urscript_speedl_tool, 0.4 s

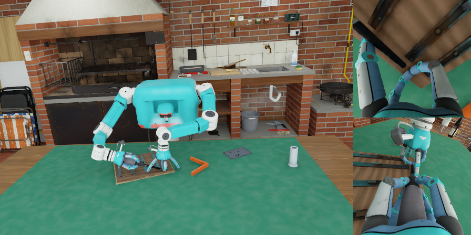R -271 711 1312, 92 38 3, -17 47 -86, 22, tips 0 -17 123, 17 0 123, 0 19 122, -19 0 123. L -130 769 1321, -9 100 -2, -26 -1 97, 0, tips 0 5 111, 87 0 115, 0 -6 111, -86 0 116. Base. Camera 1543, -2 33 94, 100 7 0

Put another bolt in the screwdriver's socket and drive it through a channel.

speedl(in_tool([-0.007, -0.003, 0.007, 0.00, 0.00, 0.00]), a=5) # right
rq_move(240) # right
set_thumb([0.000, 0.000, 0.000]) # right
set_index([0.000, 0.003, 0.000]) # right
set_middle([0.000, 0.000, 0.000]) # right
set_ring([0.003, 0.000, 0.000]) # right
speedl(in_tool([0.000, 0.000, 0.000, 0.00, 0.00, 0.00]), a=5) # left
rq_move(255) # left
set_thumb([0.000, 0.000, 0.000]) # left
set_index([0.000, 0.000, 0.000]) # left
set_middle([0.000, 0.000, 0.000]) # left
set_ring([0.000, 0.000, 0.000]) # left
set_base([0.000, 0.000, 0.000])
